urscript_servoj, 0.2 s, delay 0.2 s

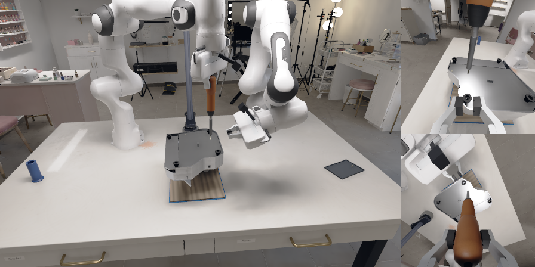R joints 30 7 15 91 -2 82 -12, 489 62 458, 0 1 -100, 84 -54 0, 35. L joints -39 0 46 144 86 73 44, 487 139 262, 0 -96 -28, -99 -4 11, 14. Camera 1289 -27 695, -88 6 -47, 7 100 -2
servoj([0.5303, 0.1286, 0.2670, 1.5883, -0.0307, 1.4254, -0.2064]) # right
rq_move(145) # right
servoj([-0.6882, 0.0070, 0.8011, 2.5123, 1.4935, 1.2728, 0.7710]) # left
rq_move(211) # left

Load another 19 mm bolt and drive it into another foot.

servoj([0.5544, 0.1767, 0.2875, 1.6337, -0.0448, 1.3306, -0.1979]) # right
rq_move(176) # right
servoj([-0.7577, -0.0444, 0.6947, 2.5575, 1.2554, 1.2480, 0.9007]) # left
